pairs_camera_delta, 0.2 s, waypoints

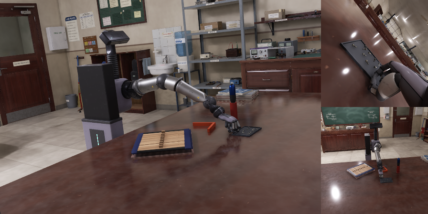R 375 134 1740, 23 97 11, 74 -10 -66, 0, tips 15 36 89, 16 48 92, 5 38 53, -9 36 47. Base. Camera 526, -11 -97 -20

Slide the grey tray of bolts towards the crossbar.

position x=-10 y=+4 z=-2 rotation rx=+0.0 ry=+0.0 rz=+0.5 thumb thumb_x=+1 thumb_y=+8 thumb_z=-5 index index_x=+3 index_y=-15 index_z=-10 middle middle_x=+0 middle_y=+0 middle_z=+0 ring ring_x=+0 ring_y=-1 ring_z=+0 | base forward=+0 left=+0 turn_left=+0.0
